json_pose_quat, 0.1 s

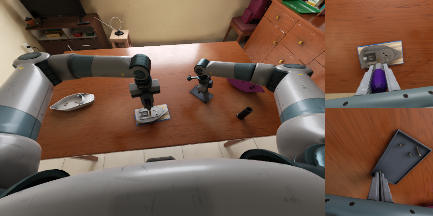R 553 -360 19, -22 -34 -91, 85 -53 0, 2. L 463 37 145, 0 0 -100, 13 -99 0, 29. Base. Camera 122 -7 689, 50 -5 -86, -9 -100 0
{"right": {"position": [0.553, -0.360, 0.019], "rotation": [0.100, 0.854, 0.477, -0.182], "gripper": 0.002}, "left": {"position": [0.463, 0.037, 0.145], "rotation": [0.001, 0.998, 0.063, 0.001], "gripper": 0.029}, "base": [0.000, 0.000, 0.000]}

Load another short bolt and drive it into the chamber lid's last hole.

{"right": {"position": [0.553, -0.360, 0.018], "rotation": [0.101, 0.854, 0.476, -0.183], "gripper": 0.004}, "left": {"position": [0.464, 0.038, 0.142], "rotation": [0.000, 0.998, 0.063, 0.001], "gripper": 0.019}}
